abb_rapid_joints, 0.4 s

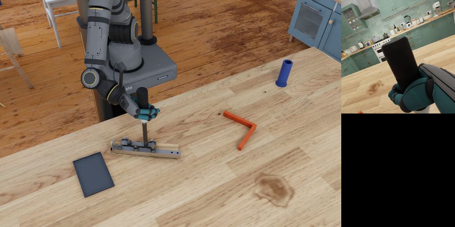R joints 39 20 1 119 93 61 -58, 496 -79 183, 30 87 -38, 94 -34 -4, 0, tips 12 39 101, 18 39 103, 4 37 102. Torso joints 464. Base. Camera 1116 -384 846, -62 36 -70, 49 87 1
MoveAbsJ [38.6,19.6,1.5,119.4,92.8,61.5,-58.2], vmax, fine, tool0;
g_MoveTo 0.0;
Set_thumb [12.2,38.7,101.1];
Set_index [17.7,38.7,103.2];
Set_middle [4.0,36.7,101.9];
Set_torso [463.5];
Set_base [0.0,0.0,0.0];

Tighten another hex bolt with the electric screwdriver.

MoveAbsJ [38.5,19.8,1.5,119.5,92.9,61.3,-58.7], vmax, fine, tool0;
Set_thumb [21.2,60.7,89.2];
Set_index [14.7,11.0,82.2];
Set_middle [4.2,30.9,98.1];
